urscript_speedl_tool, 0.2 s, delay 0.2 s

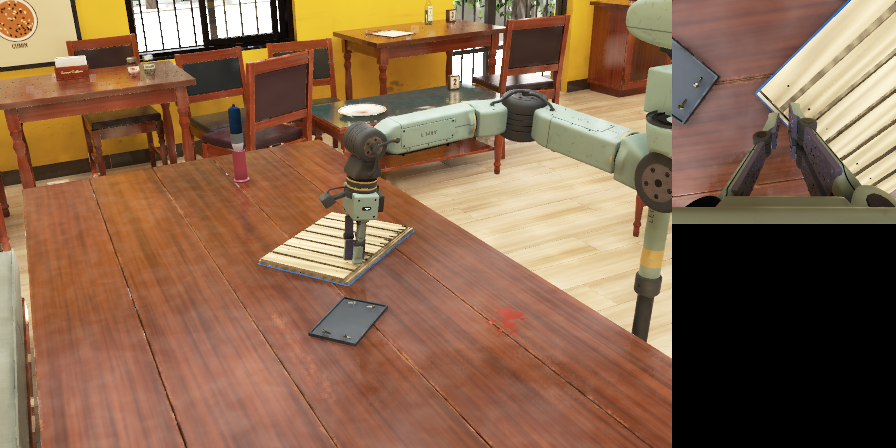R 11 639 1338, -11 99 0, -27 -3 96, 11. Base. Camera 690, -2 39 92, 100 5 0

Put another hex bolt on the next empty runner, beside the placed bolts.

speedl(in_tool([0.049, -0.045, 0.003, 0.14, 0.07, -1.14]), a=5)
rq_move(231)
set_base([0.000, 0.000, 0.00])
